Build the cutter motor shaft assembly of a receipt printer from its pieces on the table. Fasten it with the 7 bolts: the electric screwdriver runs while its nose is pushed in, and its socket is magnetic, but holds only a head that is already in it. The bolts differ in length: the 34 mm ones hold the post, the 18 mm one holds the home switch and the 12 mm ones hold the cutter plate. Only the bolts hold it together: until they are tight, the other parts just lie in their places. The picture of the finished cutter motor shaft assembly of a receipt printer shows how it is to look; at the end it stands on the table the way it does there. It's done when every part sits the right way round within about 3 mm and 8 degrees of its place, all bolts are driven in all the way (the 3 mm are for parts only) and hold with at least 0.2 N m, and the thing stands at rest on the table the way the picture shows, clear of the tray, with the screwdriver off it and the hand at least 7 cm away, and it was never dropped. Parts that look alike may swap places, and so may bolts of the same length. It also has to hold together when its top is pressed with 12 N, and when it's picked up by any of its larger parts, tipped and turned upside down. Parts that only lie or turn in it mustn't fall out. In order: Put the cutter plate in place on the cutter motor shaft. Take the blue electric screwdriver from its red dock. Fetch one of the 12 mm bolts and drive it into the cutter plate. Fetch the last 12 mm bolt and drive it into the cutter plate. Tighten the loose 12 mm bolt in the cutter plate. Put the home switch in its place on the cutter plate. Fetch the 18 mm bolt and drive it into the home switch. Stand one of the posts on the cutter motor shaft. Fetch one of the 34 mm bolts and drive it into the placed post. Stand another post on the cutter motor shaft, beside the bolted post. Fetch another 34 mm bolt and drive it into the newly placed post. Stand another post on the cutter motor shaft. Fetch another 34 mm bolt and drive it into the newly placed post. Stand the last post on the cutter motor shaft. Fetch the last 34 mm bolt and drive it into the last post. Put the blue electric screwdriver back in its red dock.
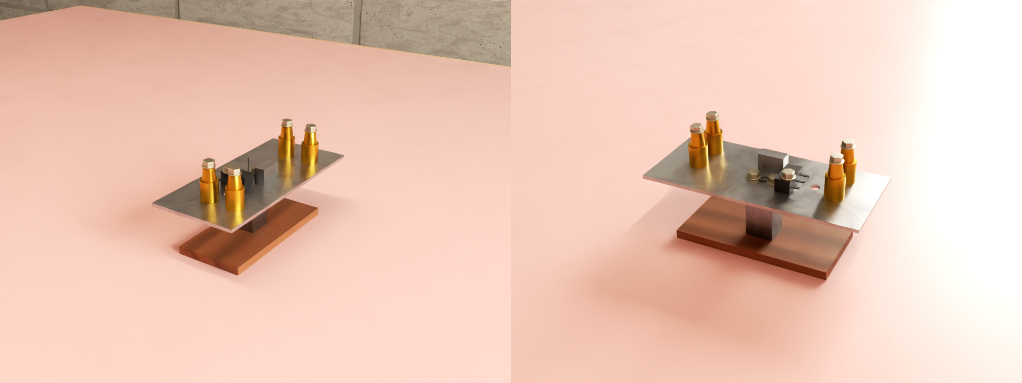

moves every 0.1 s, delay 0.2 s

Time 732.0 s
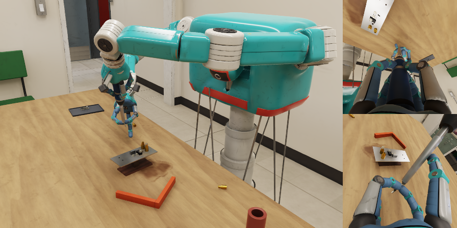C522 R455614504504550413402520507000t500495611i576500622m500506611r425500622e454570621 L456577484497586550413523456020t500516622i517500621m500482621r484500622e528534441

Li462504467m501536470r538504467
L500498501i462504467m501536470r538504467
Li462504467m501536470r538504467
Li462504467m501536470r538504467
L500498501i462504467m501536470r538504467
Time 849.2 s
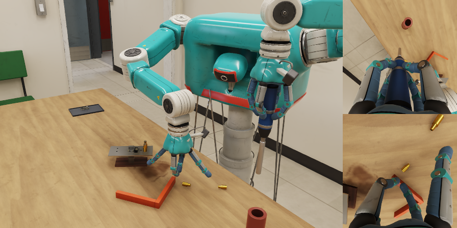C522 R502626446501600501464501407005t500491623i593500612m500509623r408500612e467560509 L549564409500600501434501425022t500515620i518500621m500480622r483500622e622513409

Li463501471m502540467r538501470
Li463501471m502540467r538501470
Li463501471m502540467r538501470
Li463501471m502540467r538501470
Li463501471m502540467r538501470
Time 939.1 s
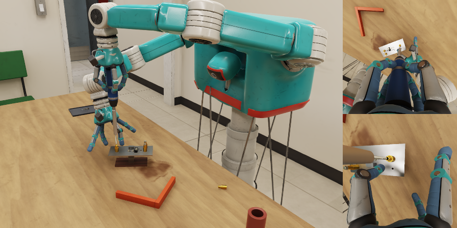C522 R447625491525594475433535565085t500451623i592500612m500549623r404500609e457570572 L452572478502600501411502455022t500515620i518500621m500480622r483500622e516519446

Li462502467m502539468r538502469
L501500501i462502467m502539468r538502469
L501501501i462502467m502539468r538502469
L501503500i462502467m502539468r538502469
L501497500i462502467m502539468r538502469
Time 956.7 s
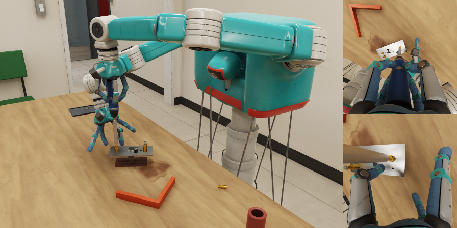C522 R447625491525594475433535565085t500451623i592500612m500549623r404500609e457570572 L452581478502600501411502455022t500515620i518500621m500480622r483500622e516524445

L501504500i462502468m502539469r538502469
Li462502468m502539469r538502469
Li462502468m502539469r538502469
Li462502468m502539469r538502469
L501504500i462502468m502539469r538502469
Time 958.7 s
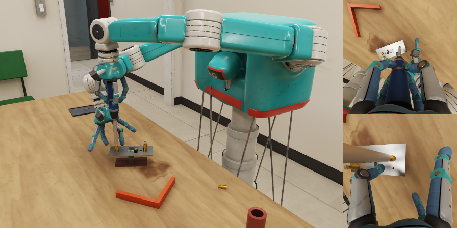C522 R448625491525594475433535565085t500451623i592500612m500549623r404500609e457570572 L452582478502600501411502455022t500515620i518500621m500480622r483500622e516525445

hold
hold
hold
L501513500
hold
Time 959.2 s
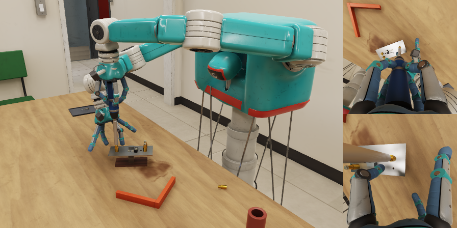C522 R448625491525594475433535565085t500451623i592500612m500549623r404500609e457570572 L452582478501600501411502455022t500515620i518500621m500480622r483500622e516525445

hold
hold
L501513500
hold
L500513500
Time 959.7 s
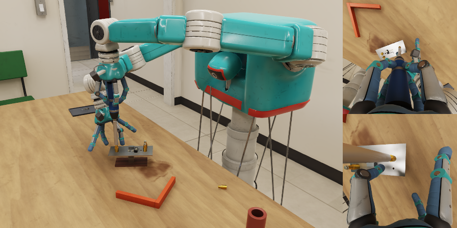C522 R448625491525594475433535565085t500451623i592500612m500549623r404500609e457570572 L452583478501600501411502455022t500515620i518500621m500480622r483500622e516525445

hold
L501513500
hold
L501513500
hold
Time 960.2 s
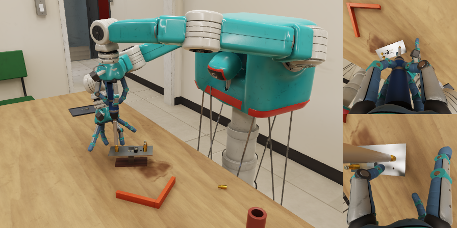C522 R448625491525594475433535565085t500451623i592500612m500549623r404500609e457570572 L452583478502600501411502455022t500515620i518500621m500480622r483500622e516525445

L501513500
L501514500
hold
hold
hold
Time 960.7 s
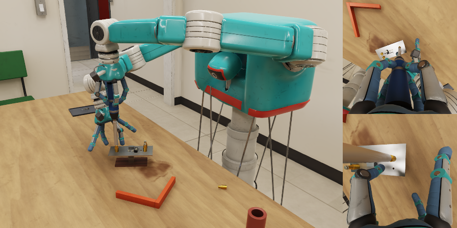C522 R448625491525594475433535565085t500451623i592500612m500549623r404500609e457570572 L452583478501600501411502455022t500515620i518500621m500480622r483500622e516525445

hold
hold
hold
L501508500
L501500500
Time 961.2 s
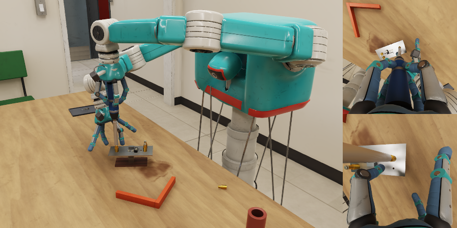C522 R448625491525594475433535565085t500451623i592500612m500549623r404500609e457570572 L452583478501600501411502455022t500515620i518500621m500480622r483500622e516525445

L501496501
L501497501
L501505501
L501513501
L501514501
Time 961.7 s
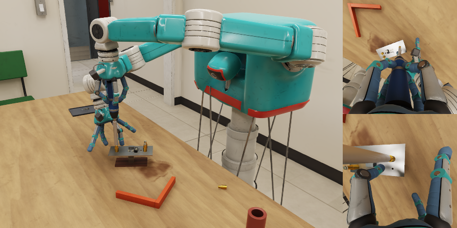C522 R447625491525594475433535565085t500451623i592500612m500549623r404500609e457570572 L452582478502600501411502455022t500515620i518500621m500480622r483500622e516524445

L501513501
L501508501
L501502500
L501499500
hold
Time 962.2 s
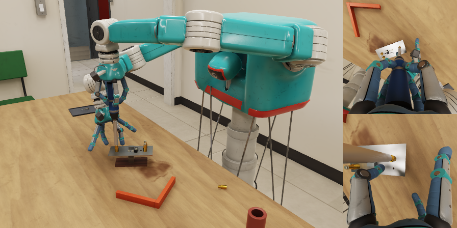C522 R448625491525594475432535565085t500451623i592500612m500549623r404500609e457570572 L452583478501600501411502455022t500515620i518500621m500480622r483500622e516525445

hold
hold
hold
hold
L501500501
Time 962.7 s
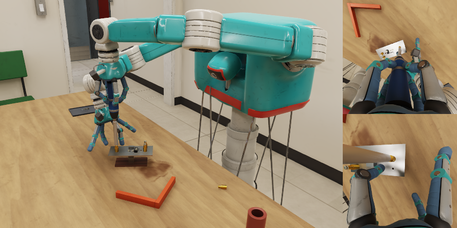C522 R447625491525594475433535565085t500451623i592500612m500549623r404500609e457570572 L452582478502600501411502455022t500515620i518500621m500480622r483500622e516525445

L501497500
R501503501 L501497500
R501508501
R502510501 L501498501
R502507500
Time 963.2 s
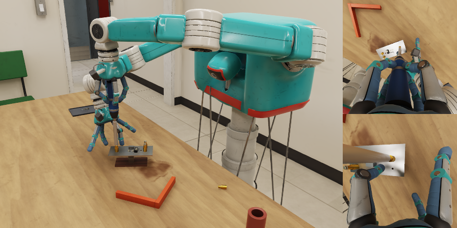C522 R447626491525594475433535565085t500451623i592500612m500549623r404500609e457570572 L452582478502600501411502455022t500515620i518500621m500480622r483500622e516524445

R501504500
hold
hold
hold
hold
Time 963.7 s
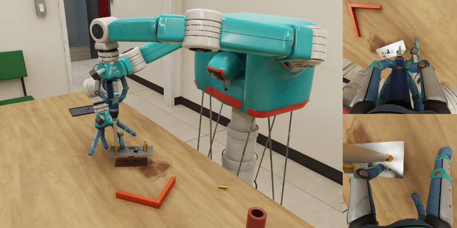C522 R447629491525593475433536565086t500450623i592500612m500549623r404500609e458571572 L452582478502600501411502455022t500515620i518500621m500480622r483500622e516524445

hold
L501496500
L501494500
Rt500501500 L501492500
L501490500
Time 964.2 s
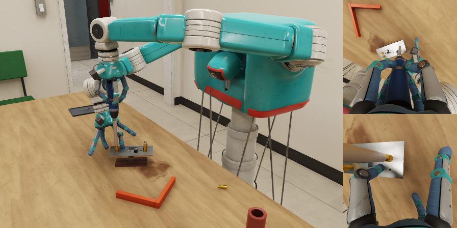C522 R447629491526593475433536565086t500450623i592500612m500549623r404500609e458572572 L452582478502600501411502455022t500515620i518500621m500480622r483500622e516524445

L501489501
L501493500
Rt500502500 L500494500
Rt500503500 L500494500
L501494501
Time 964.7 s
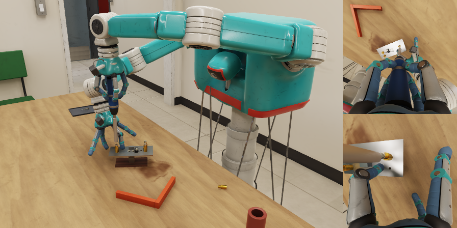C522 R447629491525593475433536565087t500449623i592500612m500549623r404500609e458572572 L452579478502600501411502455022t500515620i518500621m500480622r483500622e516523445

L502494501
Rt500503500 L501495501
hold
hold
Rt500504500
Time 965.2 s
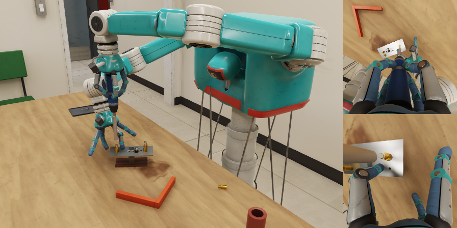C522 R447629491525593475433536565087t500449623i592500612m500549623r404500609e458572572 L452577478502600501411502455022t500515620i518500621m500480622r483500622e516522445

hold
hold
hold
hold
Rt500504501
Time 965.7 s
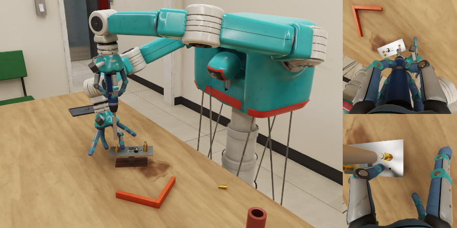C522 R447629491525593475433536565086t500450623i592500612m500549623r404500609e458572572 L452577478502600501411502455022t500515620i518500621m500480622r483500622e516522445

hold
hold
hold
hold
hold
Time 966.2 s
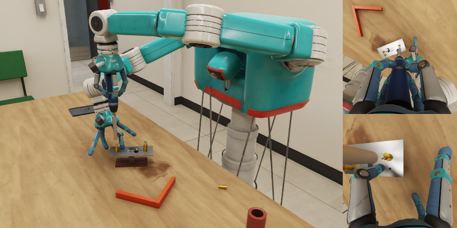C522 R447629491525593475433536565086t500450623i592500612m500549623r404500609e458572572 L452577478502600501411502455022t500515620i518500621m500480622r483500622e516522445

Rt500504500
hold
hold
Li462500468
hold
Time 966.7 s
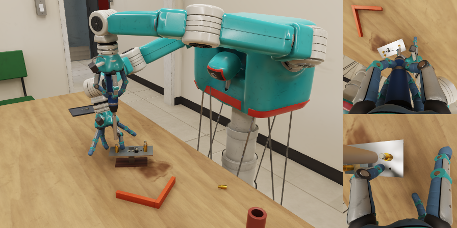C522 R447629491526593475433536565086t500450623i592500612m500549623r404500609e458572572 L452577478502600501411502455022t500515620i518500621m500480622r483500622e516522445

hold
hold
hold
hold
Rt500503499
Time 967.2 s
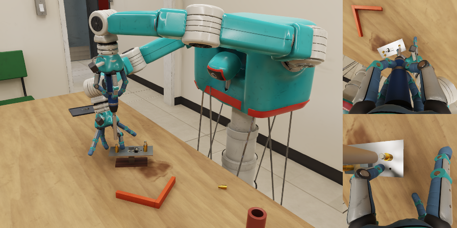C522 R447629491526593475433536565086t500450623i592500612m500549623r404500609e458572572 L452577478502600501411502455022t500515620i518500621m500480622r483500622e516522445

hold
hold
hold
hold
Rt500504501
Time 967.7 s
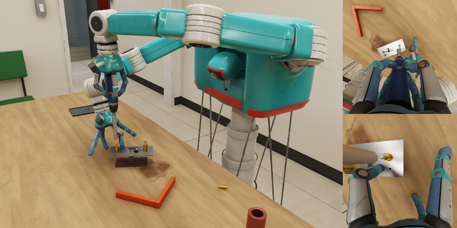C522 R447629491525593475433536565086t500450622i592500612m500549623r404500609e458572572 L452577478502600501411502455022t500515620i518500621m500480622r483500622e516522445

hold
hold
hold
hold
hold
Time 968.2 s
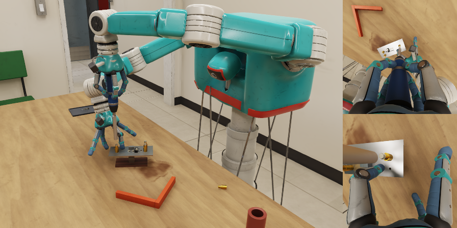C522 R447629491525593475433536565086t500450623i592500612m500549623r404500609e458572572 L452577478502600501411502455022t500515620i518500621m500480622r483500622e516522445

hold
R501498502
R501494502
R501488501
R501483500t500501500 L502497500
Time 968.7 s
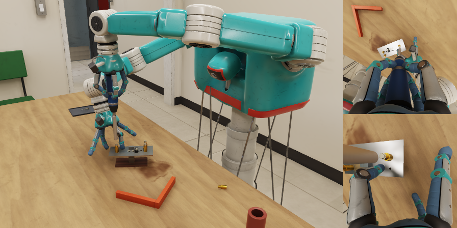C522 R448629491526593475433536565085t500451623i592500612m500549623r404500609e458571572 L452577478502600501411502455022t500515620i518500621m500480622r483500622e516522445

R501481501t500497500 L503494496
R500483502 L503490491
R498485505 L504488490
R498487510 L504489492
R498489512 L503492495
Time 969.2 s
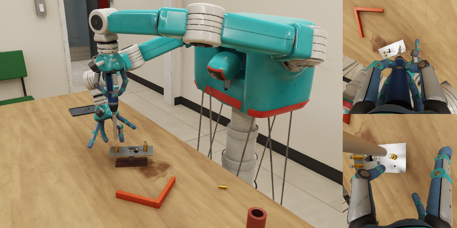C522 R447622492525594475433535565084t500452623i592500612m500549623r404500609e456568573 L452575476502600501411502455022t500515620i518500621m500480622r483500622e517521444

R499492510
R499490506
R500485502 L501498500
R500483500
R501485500
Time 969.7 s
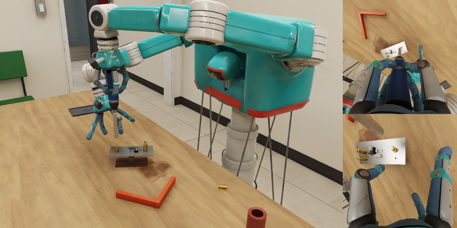C522 R446617496525594475433535565085t500451623i592500612m500549623r404500609e455566578 L453573473502600501411502455022t500515620i518500621m500480622r483500622e518519441

R501490500
hold
hold
R501498501
hold
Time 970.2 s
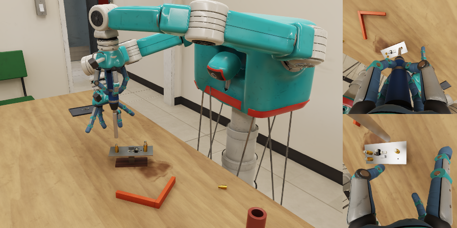C522 R446611496525594475433535565085t500451623i592500612m500549623r404500609e454564578 L453573473502600501411502455022t500515620i518500621m500480622r483500622e518519441

hold
R501499499 L502497499 B500500505
R503499494500499500500 L504497495500499500500 B500500515
R506498487500497500500 L508498488500497500500 B500500528
R508498481500496500500 L512498482500496501500 B500501539
R510499479501495500500 L514497480500495501500e511501477 B500502548
R510499480500495500500e506495477 L514498482500495500500 B500504556
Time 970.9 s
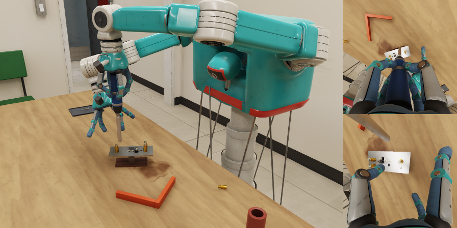C522 R449611486527594478427535559085t500451623i592500612m500549623r404500609e452563571 L458573464502600501415502448022t500515620i518500621m500480622r483500622e523519437

R511499481500496500500 L514498483500496499500 B500506563
R511497483500497501500 L514496485500497500500 B500509569
R511499487500497501500 L513498488500497500500 B500512570
R509498490 L510497491 B500514573
R509499493500499500500 L509498493500499500500 B501517573
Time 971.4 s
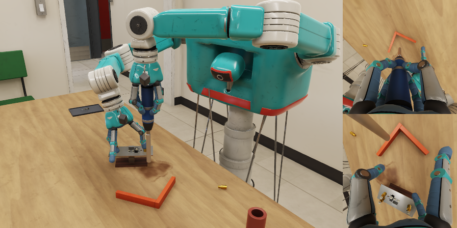C522 R469611452533594488413535534085t500451623i592500612m500549623r404500609e451562535 L485573434501600502435502424022t500515620i518500621m500480622r483500622e552518421

R508498495 L508498496 B501520572
R506497496 L506497497 B502523567
R502498500499501500500 B503526564
L500497500500501500500 B504528560
R496499503500503500500 L496498501500503500500 B504531546
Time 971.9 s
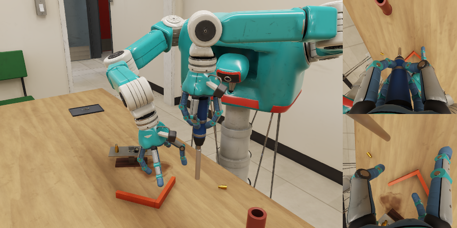C522 R496611428535594498407535507085t500451623i592500612m500549623r404500609e457561501 L516573415500600502460502409022t500515620i518500621m500480622r483500622e585518421

R490498507500504500500 L488498504500504500500 B504533532
R484498510500505500500 L482497507500505499500 B504535525
R487498510500505500500 L484496506500505500500 B504536515
R487499509500505500500 L485497505500504500500 B503537502
R485498509500504500500 L483497507499504500500
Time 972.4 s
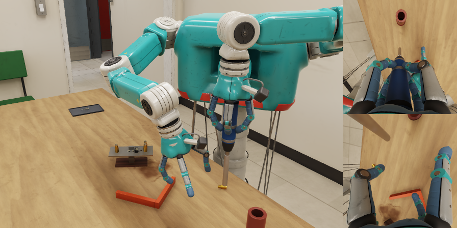C522 R508611420535594501406535498085t500451623i592500612m500549623r404500609e457562484 L529573409501600502469502405022t500515620i518500621m500480622r483500622e599518427

R488498508500503499500 L487497507499504500500
R496498504
hold
hold
hold
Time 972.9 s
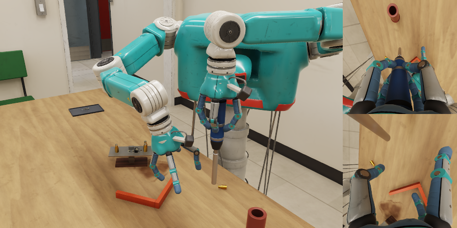C522 R502611423535594499407535503085t500451623i592500612m500549623r404500609e451563488 L523573411501600502463502407022t500515620i518500621m500480622r483500622e592519429

Li462501468
Li462501468
Li462501468r539501466
Li462501468r539501466 B500500500
Li462501468r539501466
Li462501468r539501466
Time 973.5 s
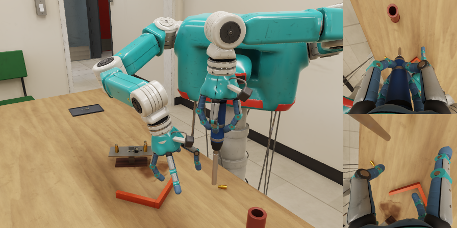C522 R502611423535594499407535503085t500451623i592500612m500549623r404500609e451563488 L523573411501600502463502407022t500515620i518500621m500480622r483500622e593519429

L499498502i462501468r539501466
R498499501 Li462501468r539501466
Li462501468r539501466
Li462501468r539501466
Li462501468r539501466
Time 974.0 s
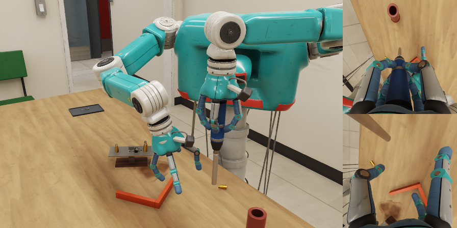C522 R502611423535594499407535503085t500451623i592500612m500549623r404500609e451563488 L523573411501600502463502407022t500515620i518500621m500480622r483500622e593519430

Li462501468r539501466
Li462501468r539501466
L501497501i462501468r539501466
R502498500 Li462501468r539501466
Li462501468r539501466
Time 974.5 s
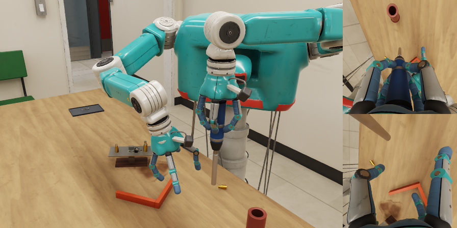C522 R502611423535594499407535503085t500451623i592500612m500549623r404500609e450563488 L523573411501600502463502407022t500515620i518500621m500480622r483500622e592519429

Li462501468r539501466
Li462501468r539501466
Li462501468r539501466
Li462501468r539501466
R500499501 Li462501468m500539469r539501466
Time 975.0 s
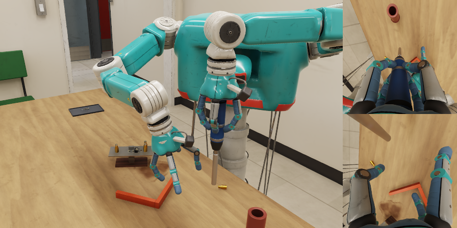C522 R502611423535594499407535503085t500451623i592500612m500549623r404500609e451563488 L523573411501600502463502407022t500515620i518500621m500480622r483500622e592519429

Li462501468r539501466
Li462501468r539501466
Li462501468
Li462501468
Li462501468
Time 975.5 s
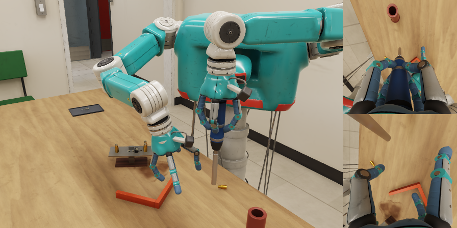C522 R502611423535594499407535503085t500451623i592500612m500549623r404500609e451563488 L523573411501600502463502407022t500515620i518500621m500480622r483500622e592519429

Li462501468
Ri503500497 Li462501468
Rt500496501m500504501 Li462501468
Rt500489502m500511502 Li462501468
Rt500484501m500518501 Li462501468
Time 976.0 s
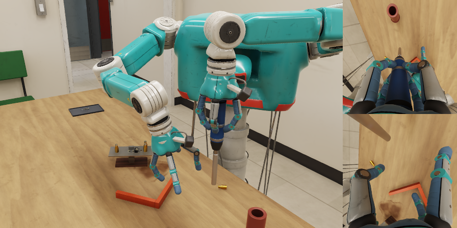C522 R502611423535594499407535503085t500451623i592500612m500549623r404500609e451563488 L523573411501600502463502407022t500515620i518500621m500480622r483500622e592519429

Rt500482499i506500495m500519499 Li462501468
Li462501468
Rt500492498 Li462501468
Ri502500498 Li462501468
Li462501468
